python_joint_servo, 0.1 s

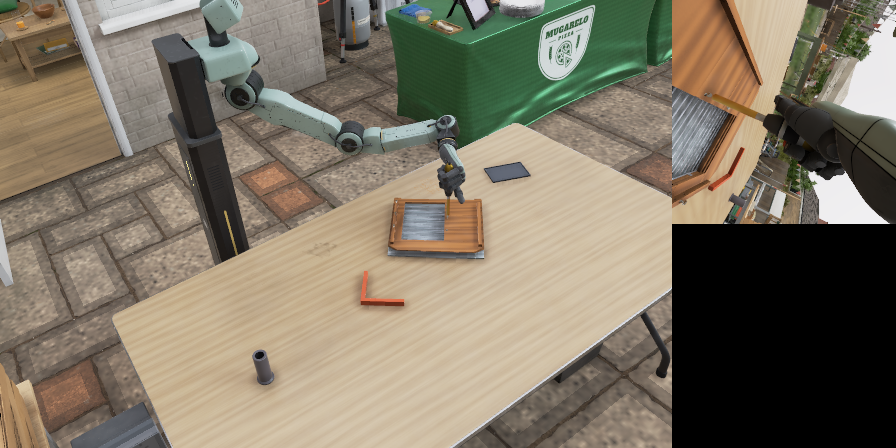R joints 36 55 48 -74 -94 -2, 472 -587 176, -91 -24 -33, 27 -96 -4, 0, tips 80 114 95, 28 39 86, 7 37 71, -15 38 64. Torso joints 483. Base. Camera -449 -1860 1331, 31 71 -63, 88 -47 -10
arm.servo_j([0.637, 0.966, 0.830, -1.286, -1.634, -0.032])
arm.gripper.move(0.000)
arm.move_thumb(0.080, 0.114, 0.095)
arm.move_index(0.028, 0.039, 0.086)
arm.move_middle(0.007, 0.037, 0.071)
arm.move_ring(-0.015, 0.038, 0.064)
torso.move(0.483)
base.move(0.000, 0.000, 0.000)

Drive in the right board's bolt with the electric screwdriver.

arm.servo_j([0.638, 0.972, 0.832, -1.283, -1.637, -0.043])
arm.gripper.move(0.001)
arm.move_thumb(0.079, 0.114, 0.095)
arm.move_index(0.028, 0.039, 0.083)
arm.move_middle(0.006, 0.039, 0.069)
arm.move_ring(-0.016, 0.040, 0.061)
